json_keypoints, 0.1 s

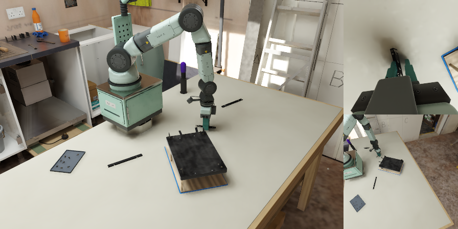R 321 200 17, 0 0 -100, 48 -88 0, 24. Camera 1074 -875 838, -59 64 -50, 75 66 -3
{"arm": {"points": [321.3, 200.3, 136.7, 310.5, 219.8, 16.7, 331.5, 180.9, 16.6]}}

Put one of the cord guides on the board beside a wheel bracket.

{"arm": {"points": [320.6, 201.6, 134.7, 309.8, 221.0, 14.7, 330.8, 182.2, 14.7]}}
